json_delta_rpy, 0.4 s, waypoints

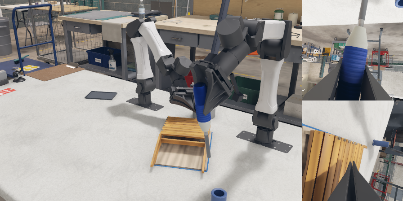R 172 75 104, 53 68 -51, 17 50 85, 3. L 485 271 278, 77 -25 -59, 35 93 7, 37. Camera 1150 657 618, -71 -59 -38, -64 77 -2

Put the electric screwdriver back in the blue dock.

{"right": {"rotation": {"roll": 0.1, "pitch": 0.0, "yaw": -0.1}}, "left": {"position": {"x": 65.2, "y": 92.3, "z": 9.0}, "rotation": {"roll": -5.2, "pitch": -5.3, "yaw": 25.2}, "grip": 0.36}}
